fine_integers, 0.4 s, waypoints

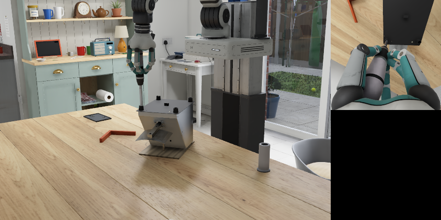R 578 174 347, -1 -13 -99, 31 94 -12, 17, tips 0 -32 149, 15 -3 145, 6 6 140, -5 9 141, -17 3 145. Base. Camera 1339 1481 571, -54 -81 -24, -83 56 -2
57800,17350,34705,4906,30850,-1990,1698,0,-3155,14929,1474,-270,14537,556,554,13989,-499,875,14147,-1742,326,14459,0,0,0

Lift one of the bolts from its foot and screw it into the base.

57929,17296,34690,4916,30864,-1980,198,-100,251,13056,124,-267,13838,-343,-249,13187,402,-509,12976,858,-1574,13160,-18,-2,-1
